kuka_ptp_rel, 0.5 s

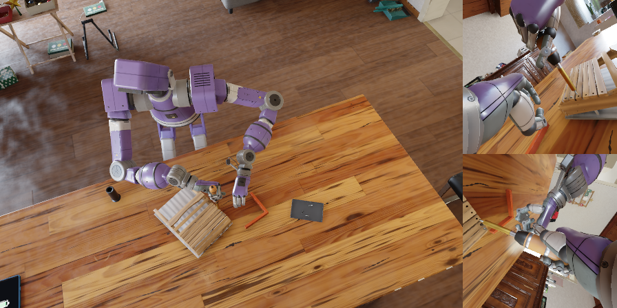R joints 77 9 -63 99 39 -40 -67, 534 207 982, 85 39 -36, -44 90 -6, 0, tips 66 96 79, 21 31 75, 5 28 62, -11 27 53. L joints 16 69 -15 122 9 -25 55, 487 277 866, 44 -11 -89, -86 23 -45, 2, tips 17 -34 106, 18 -60 108, 6 -43 74, -10 -40 66. Torso joints 418. Base. Camera 1186 303 2397, -54 -2 -84, 8 99 -7

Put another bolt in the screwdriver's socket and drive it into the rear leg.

R: PTP_REL {A1 -0.54, A2 0.16, A3 -0.45, A4 -0.72, A5 -0.08, A6 1.13, A7 -0.50}
L: PTP_REL {A1 0.12, A2 0.00, A3 -0.10, A4 -0.10, A5 0.08, A6 0.06, A7 -0.04}
L: GRIP(2.5)
